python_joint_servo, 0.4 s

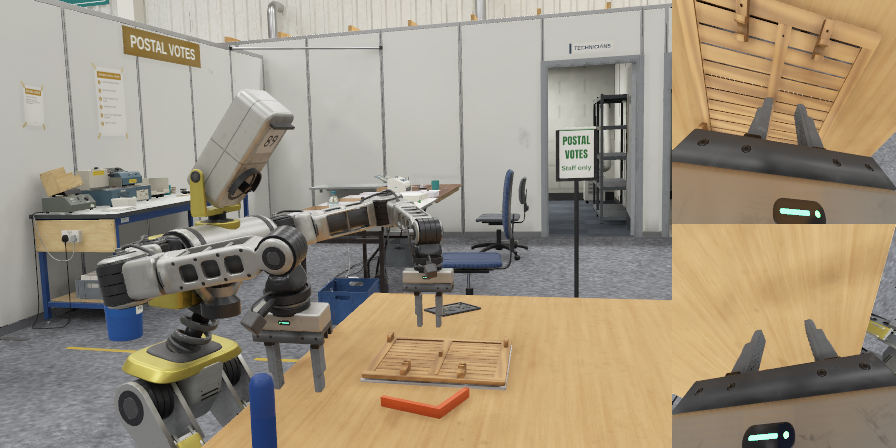R joints 97 53 -85 65 -81 100 -89, 519 -371 172, -3 16 -99, -97 -23 -1, 56. L joints 106 51 -107 101 -81 83 -26, 451 241 111, 0 -1 -100, -96 -27 0, 32. Torso joints 304. Base. Camera 1131 -1208 529, -53 84 -12, 85 53 -4
right.servo_j([1.689, 0.921, -1.485, 1.140, -1.409, 1.750, -1.545])
right.gripper.move(0.056)
left.servo_j([1.847, 0.897, -1.864, 1.769, -1.408, 1.455, -0.451])
left.gripper.move(0.032)
torso.move(0.304)
base.move(0.000, 0.000, 0.000)

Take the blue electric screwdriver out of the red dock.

right.servo_j([1.794, 0.850, -1.637, 1.113, -1.627, 1.762, -1.487])
left.servo_j([1.849, 0.897, -1.863, 1.767, -1.404, 1.459, -0.454])
torso.move(0.302)
